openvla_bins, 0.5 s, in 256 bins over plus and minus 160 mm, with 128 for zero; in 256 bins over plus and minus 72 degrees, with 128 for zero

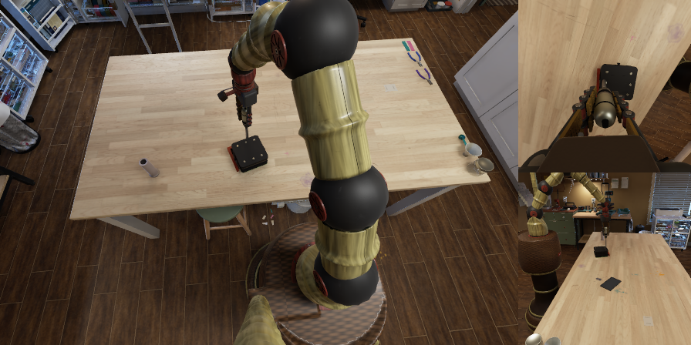R -52 -215 927, -2 41 91, 49 80 -35, 32. Base. Camera 990, 0 -42 -91

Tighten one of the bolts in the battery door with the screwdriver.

128 129 129 129 127 128 0 128 128 128
